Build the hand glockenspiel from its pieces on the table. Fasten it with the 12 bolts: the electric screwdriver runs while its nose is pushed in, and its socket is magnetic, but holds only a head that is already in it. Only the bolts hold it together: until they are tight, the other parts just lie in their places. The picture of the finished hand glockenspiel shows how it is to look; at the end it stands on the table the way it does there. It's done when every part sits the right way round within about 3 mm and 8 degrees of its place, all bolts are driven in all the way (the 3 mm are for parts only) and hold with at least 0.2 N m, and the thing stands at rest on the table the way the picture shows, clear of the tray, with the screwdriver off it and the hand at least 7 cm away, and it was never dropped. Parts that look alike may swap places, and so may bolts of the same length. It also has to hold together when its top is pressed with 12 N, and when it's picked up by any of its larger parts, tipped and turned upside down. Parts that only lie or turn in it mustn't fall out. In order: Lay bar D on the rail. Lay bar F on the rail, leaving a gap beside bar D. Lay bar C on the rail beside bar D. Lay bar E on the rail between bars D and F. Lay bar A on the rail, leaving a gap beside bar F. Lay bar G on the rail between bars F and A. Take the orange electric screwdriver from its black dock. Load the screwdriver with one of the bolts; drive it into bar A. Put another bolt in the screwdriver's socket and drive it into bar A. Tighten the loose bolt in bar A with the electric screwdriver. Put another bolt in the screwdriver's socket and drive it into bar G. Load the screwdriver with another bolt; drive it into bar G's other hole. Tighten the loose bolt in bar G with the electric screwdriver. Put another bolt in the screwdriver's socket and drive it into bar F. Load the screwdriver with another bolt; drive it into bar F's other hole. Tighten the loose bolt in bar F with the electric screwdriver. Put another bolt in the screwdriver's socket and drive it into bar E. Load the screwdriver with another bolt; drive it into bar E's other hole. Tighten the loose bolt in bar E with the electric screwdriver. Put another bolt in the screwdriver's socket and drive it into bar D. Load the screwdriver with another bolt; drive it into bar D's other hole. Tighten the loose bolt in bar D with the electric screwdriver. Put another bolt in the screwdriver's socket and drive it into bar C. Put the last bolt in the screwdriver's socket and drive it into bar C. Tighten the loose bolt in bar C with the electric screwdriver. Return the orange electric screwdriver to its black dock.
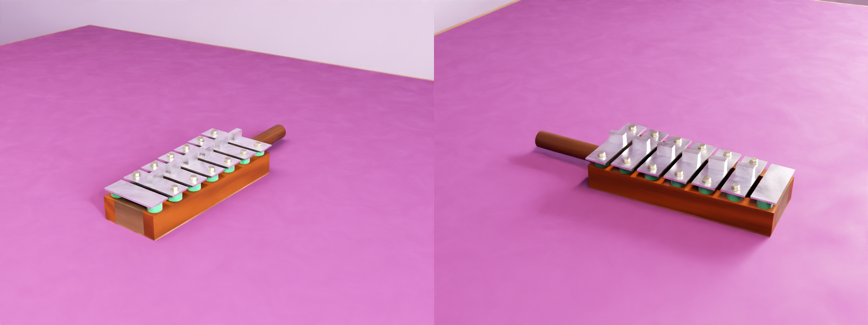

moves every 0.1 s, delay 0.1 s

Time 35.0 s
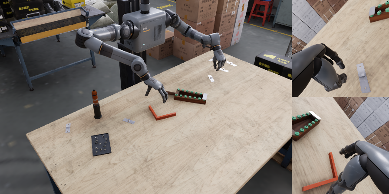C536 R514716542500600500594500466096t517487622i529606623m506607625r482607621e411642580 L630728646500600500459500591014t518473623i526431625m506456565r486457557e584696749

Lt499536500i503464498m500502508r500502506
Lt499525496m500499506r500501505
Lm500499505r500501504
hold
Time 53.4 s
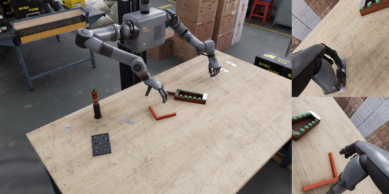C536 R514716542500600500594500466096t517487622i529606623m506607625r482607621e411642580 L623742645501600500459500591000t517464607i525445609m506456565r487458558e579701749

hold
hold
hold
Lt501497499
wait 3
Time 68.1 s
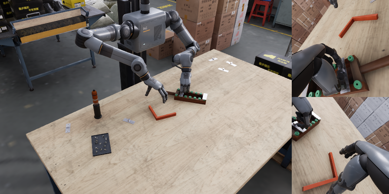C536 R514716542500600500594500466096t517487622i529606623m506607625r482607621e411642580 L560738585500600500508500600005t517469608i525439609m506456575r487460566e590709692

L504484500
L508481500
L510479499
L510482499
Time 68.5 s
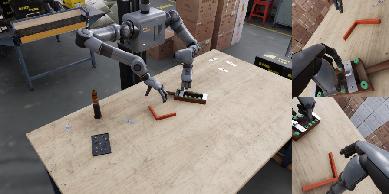C536 R514716542500600500594500466096t517487622i529606623m506607625r482607621e411642580 L563729585500600500508500600005t517469608i525439609m506456575r487460566e593706691

L507487500
L504493500
hold
hold
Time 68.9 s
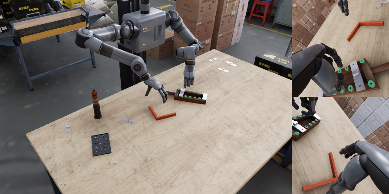C536 R514716542500600500594500466096t517487622i529606623m506607625r482607621e411642580 L565726584500600500508500600005t517469608i525439609m506456575r487460566e594705690

hold
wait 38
L504500504500499500500
L509500510500497500500
L516501517500493500500
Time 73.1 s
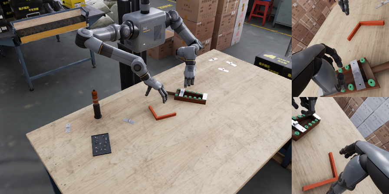C536 R514717542500600500594500466096t517487622i529606623m506607625r482607621e411642580 L567726586500600500506500600005t517469608i525439609m506456575r487460566e595705693

L522502524500491500500
L528503530500489500500
L532503535500487500500
L534503537501485500500
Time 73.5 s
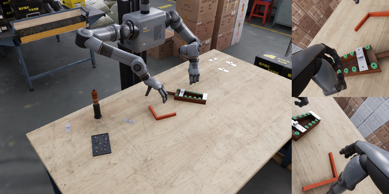C536 R514717542500600500594500466096t517487622i529606623m506607625r482607621e411642580 L579727599500600499489501599005t517469608i525439609m506456575r487460566e595706708

L535502538501485500500
L535502538500486500500
L535503537500486500500
L535503537501485500500
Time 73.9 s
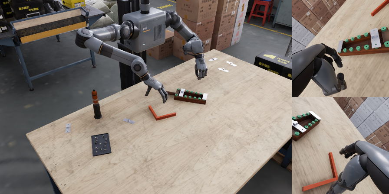C536 R514716542500600500594500466096t517487622i529606623m506607625r482607621e411642580 L594728616499600499467501594005t517469608i525439609m506456575r487460566e593703727

L535503538501485499500
L535503538501486499500
L534503537501486500500
L534503537500485500500
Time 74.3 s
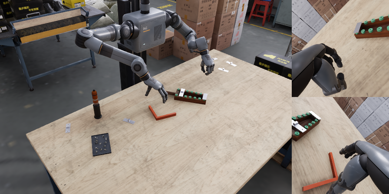C536 R514716542500600500594500466096t517487622i529606623m506607625r482607621e411642580 L609729633500600500447500585005t517469608i525439609m506456575r487460566e588699742

L535502538500485500500
L535502538501486499500
L535503537501486499500
L535503536500485500500e487493517
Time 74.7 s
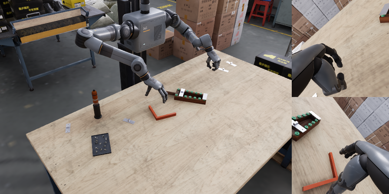C536 R514716542500600500594500466096t517487622i529606623m506607625r482607621e411642580 L625730649500600500430500571005t517469608i525439609m506456575r487460566e581696752

L535503537500485500500
L535503537501485499500
L535503537501485499500
L535503536501486500500
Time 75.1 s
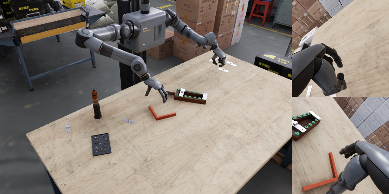C536 R514716542500600500594500466096t517487622i529606623m506607625r482607621e411642580 L640732666500600500415500553005t517469608i525439609m506456575r487460566e575694758

L535503536500486500500
L531502532500487500500
L525503528501489500500
L519502521501492499500
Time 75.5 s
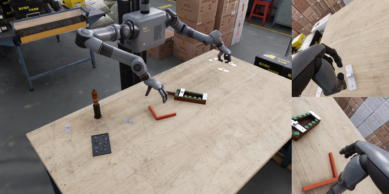C536 R514716542500600500594500466096t517487622i529606623m506607625r482607621e411642580 L654733680499600500407499536005t517469608i525439609m506456575r487460566e573695759

L513501515500494499500
L507500508
hold
hold
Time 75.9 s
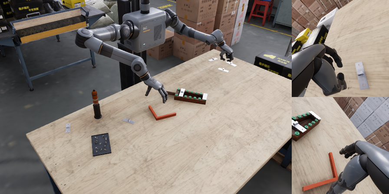C536 R514716542500600500594500466096t517487622i529606623m506607625r482607621e411642580 L657733684500600500405500531005t517469608i525439609m506456575r487460566e573695759

hold
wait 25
L499503498
L497508494e502501499
L495514490501499500500
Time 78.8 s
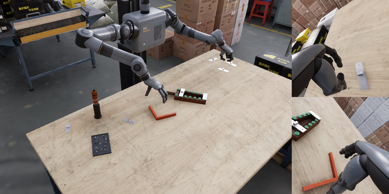C536 R514716542500600500594500466096t517487622i529606623m506607625r482607621e411642580 L657734683500600500405500531005t517469608i525439609m506456575r487460566e573695759

L493520486
L493523486
L495522490
L497518495
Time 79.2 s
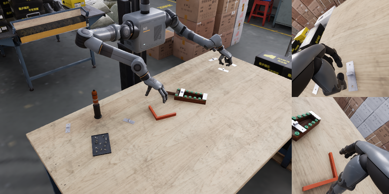C536 R514716542500600500594500466096t517487622i529606623m506607625r482607621e411642580 L654743678500600501405500531005t517469608i525439609m506456575r487460566e573699755

L499514498
L499511499
L500508500
L500505500
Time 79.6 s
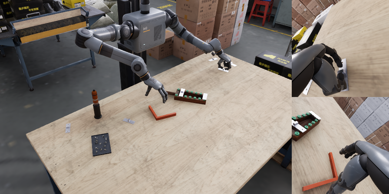C536 R514716542500600500594500466096t517487622i529606623m506607625r482607621e411642580 L654749677500600501405500531005t517469608i525439609m506456575r487460566e572701754

L500502500
hold
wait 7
L500499500t500499500i500501500
Lt500495500i500505500
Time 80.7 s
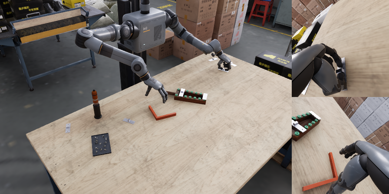C536 R514716542500600500594500466096t517487622i529606623m506607625r482607621e411642580 L654750677500600500405500531005t517469608i525439609m506456575r487460566e572701754

hold
Lt500496500i500505500
Lt500497500i500505500
Lt500501499i500501499
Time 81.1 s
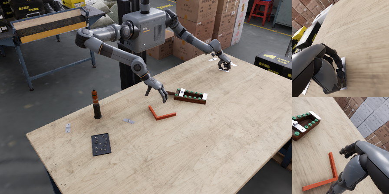C536 R514716542500600500594500466096t517487622i529606623m506607625r482607621e411642580 L654749677500600500405500531000t517465608i525444609m506456575r487460566e572701754

Lt500499498i500502498m500500499r500500499
Lt501498497i500503497m500500497r500500497
Lt501496498i500504498
Lm500500497r500500497
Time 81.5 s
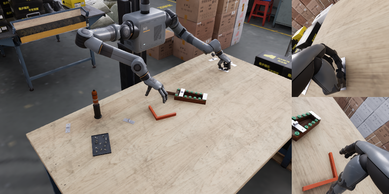C536 R514716542500600500594500466096t517487622i529606623m506607625r482607621e411642580 L654749677500600500405500531000t517465607i525445608m506456573r487460565e572701754

Lm500500497r500500497
Lm500500497r500500497
Lm500500497r500500497
L500499500m500500497
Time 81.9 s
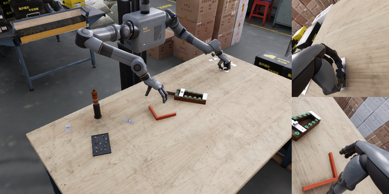C536 R514716542500600500594500466096t517487622i529606623m506607625r482607621e411642580 L654749677500600500405500531000t517465607i525445608m506456569r487460561e572701754

L500497500m500500497r500499498
L500495500
L500492500r500499499
L500490501r500499499
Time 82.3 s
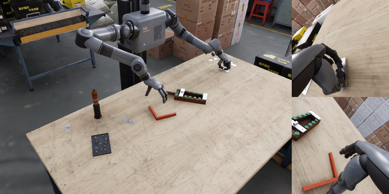C536 R514716542500600500594500466096t517487622i529606623m506607625r482607621e411642580 L654748677500600500405500531000t517464607i525445609m506456566r487459559e573700754

L500489501
L500490500
L500491499
L500494500
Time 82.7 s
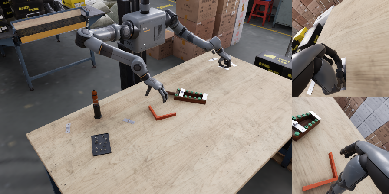C536 R514716542500600500594500466096t517487622i529606623m506607625r482607621e411642580 L654743677500600500405500531000t517464607i525445609m506456566r487458558e573699755

hold
hold
Lt500497499
hold
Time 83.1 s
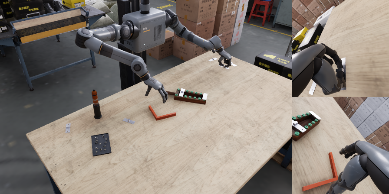C536 R514716542500600500594500466096t517487622i529606623m506607625r482607621e411642580 L654742677500600500405500531000t517464607i525445609m506456566r487458558e573699755

hold
hold
hold
hold
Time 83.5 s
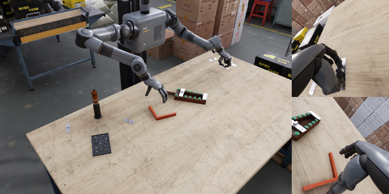C536 R514716542500600500594500466096t517487622i529606623m506607625r482607621e411642580 L654742677500600500405500531000t517464607i525445608m506456566r487458558e573699755

hold
hold
hold
hold
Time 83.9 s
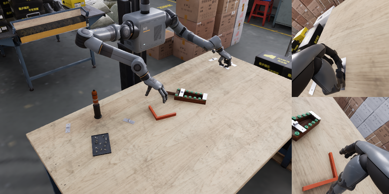C536 R514716542500600500594500466096t517487622i529606623m506607625r482607621e411642580 L654742677500600500405500531000t517464607i525445608m506456566r487458558e573699755

hold
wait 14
Lt502497500
hold
Li500504498
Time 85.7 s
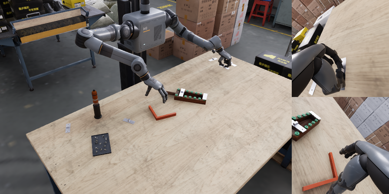C536 R514716542500600500594500466096t517487622i529606623m506607625r482607621e411642580 L654742677500600500405500531000t517464607i525445608m506456566r487458558e573699755

Lt501497499
hold
hold
L500499499
L498495498500501500500
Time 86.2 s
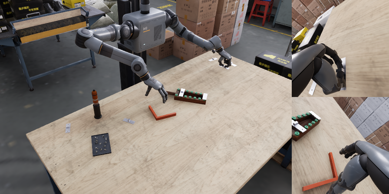C536 R514716542500600500594500466096t517487622i529606623m506607625r482607621e411642580 L654742677500600500405500531000t518464607i525445609m506456566r487458558e573699755

L495490494500502500500
L489491486500505500500e504496500
L482495477500508500500
L475497470500510500500
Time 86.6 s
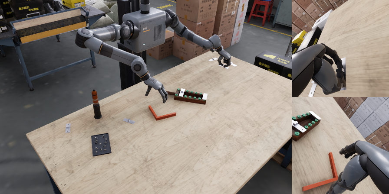C536 R514716542500600500594500466096t517487622i529606623m506607625r482607621e411642580 L649739671500600500407500538000t518464607i525445609m506456566r487458558e575698755

L471496465500512500500
L470495463499513500500
L470495462499513501500
L470496462500514501500e514501487
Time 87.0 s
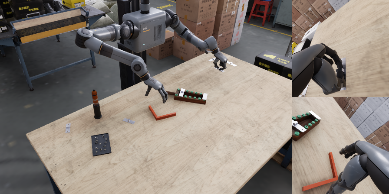C536 R514716542500600500594500466096t517487622i529606623m506607625r482607621e411642580 L636737655500600500416500554000t518464607i525445609m506456566r487458558e578700750

L471496463500514500500
L470495462500513500500
L469495462499513501500
L469495462499513501500
